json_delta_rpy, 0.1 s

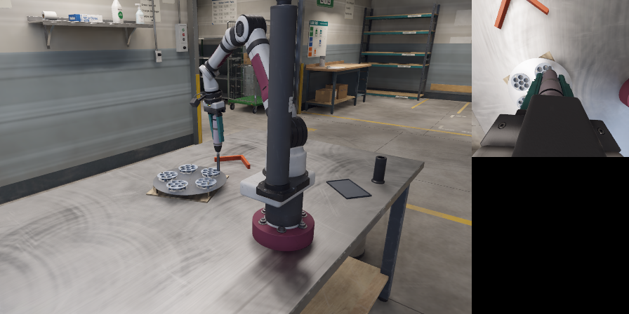R 392 -163 175, -2 -12 -99, -98 20 0, 32. Camera -425 704 510, 61 -72 -33, -77 -64 -1

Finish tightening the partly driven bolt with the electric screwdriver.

{"arm": {"grip": 0.00}}
